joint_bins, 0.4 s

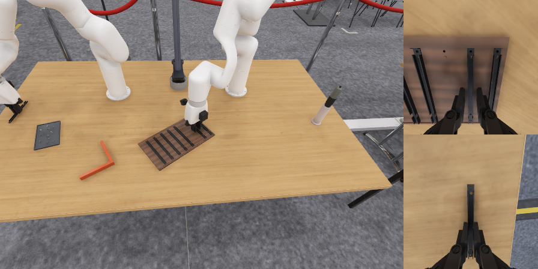R joints -35 24 -38 128 26 35 -86, 188 -779 790, 0 0 -100, -12 -99 0, 9. L joints 29 9 12 145 -4 27 -101, 353 68 792, 0 0 -100, -56 83 0, 21. Camera 1005 -18 1514, -63 11 -77, 11 99 6

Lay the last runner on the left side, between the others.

156 96 103 138 94 142 172 0 126 113 130 129 136 141 125 65
